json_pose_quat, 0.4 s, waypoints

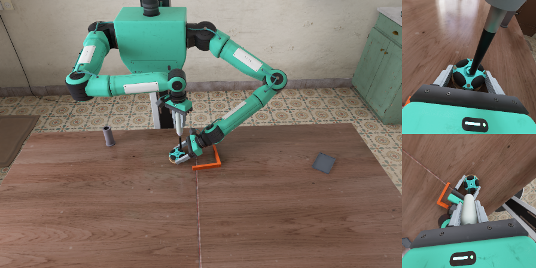R 464 140 210, 0 -1 -100, -58 -81 1, 30. L 469 120 17, 14 -84 -52, -99 -16 0, 77. Base. Camera 1443 240 989, -76 -1 -65, 0 100 0
{"right": {"position": [0.464, 0.140, 0.210], "rotation": [0.003, 0.952, -0.306, 0.002], "gripper": 0.030}, "left": {"position": [0.469, 0.120, 0.017], "rotation": [0.316, 0.665, -0.564, 0.373], "gripper": 0.077}, "base": [0.000, 0.000, 0.000]}

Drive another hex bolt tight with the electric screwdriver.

{"right": {"position": [0.463, 0.153, 0.202], "rotation": [0.000, 0.952, -0.308, 0.000], "gripper": 0.020}, "left": {"position": [0.468, 0.120, 0.012], "rotation": [0.312, 0.667, -0.565, 0.371], "gripper": 0.062}}
